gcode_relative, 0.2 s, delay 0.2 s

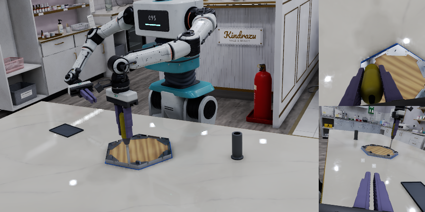R 361 -260 93, 17 96 -23, 98 -17 0, 8. L 618 297 144, 0 1 -100, -6 -100 -1, 34. Base. Camera 1464 1358 721, -66 -68 -34, -70 71 -7

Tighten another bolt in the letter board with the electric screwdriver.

T1 G91 G1 X0.0 Y0.0 Z0.0 A0.0 B0.0 C0.0 S8.9
T2 G91 G1 X0.0 Y0.0 Z0.0 A0.0 B0.0 C0.0 S23.9
